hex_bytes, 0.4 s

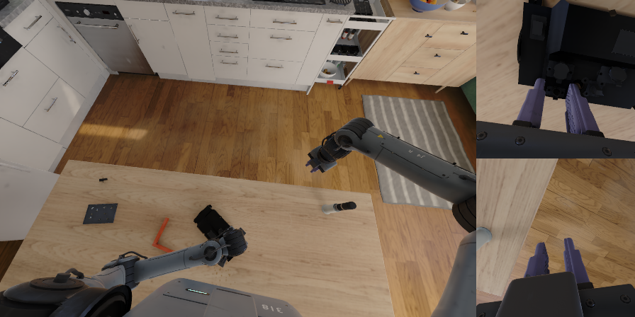R 336 687 238, 0 100 0, -50 0 87, 24. L -10 812 -60, 0 100 0, -72 0 70, 30. Base. Head 10 68. Camera 864, 0 93 38, 100 0 0

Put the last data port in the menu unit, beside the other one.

800800800800800800BE47FB8046BF800800800AE3800800800800800
